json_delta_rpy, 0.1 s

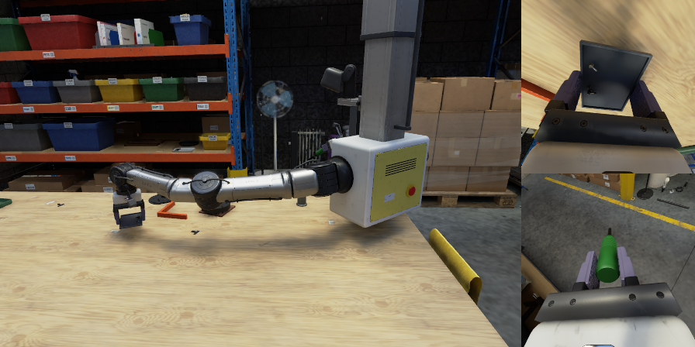R 610 -314 146, 89 8 -44, 8 -100 -1, 30. L 467 777 62, 0 0 -100, 20 98 0, 78. Base. Camera -744 931 583, 82 -49 -31, -52 -85 -3

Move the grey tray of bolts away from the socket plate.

{"right": {"grip": 0.00}, "left": {"position": {"x": -0.2, "y": -0.3, "z": 2.6}, "grip": 0.72}}
